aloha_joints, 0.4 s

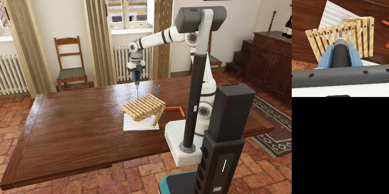R joints -50 11 100 0 69 27, 364 359 327, 0 0 -100, 39 -92 0, 31. Torso joints 455. Base. Camera -795 508 874, 85 -15 -50, -18 -98 0
[-0.870, 0.192, 1.753, -0.002, 1.202, 0.468, 0.28, 0.455, 0.000, 0.000, 0.000]

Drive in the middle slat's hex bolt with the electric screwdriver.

[-0.871, 0.191, 1.757, -0.002, 1.199, 0.469, 0.00, 0.455, 0.000, 0.000, 0.000]
